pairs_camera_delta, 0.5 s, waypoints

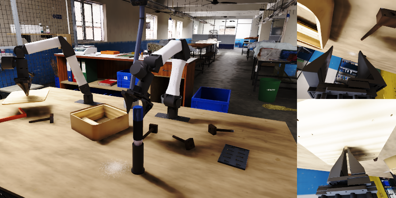R -728 -35 1235, 6 100 8, 96 -8 27, 7. L -60 70 951, -39 91 -14, 87 31 -39, 75. Camera 1220, 2 -95 -30

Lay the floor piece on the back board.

R: position x=+102 y=+29 z=-149 rotation rx=+0.6 ry=-10.5 rz=-2.0 grip=-7 | L: position x=+0 y=+0 z=+0 rotation rx=+0.0 ry=+0.0 rz=-0.1
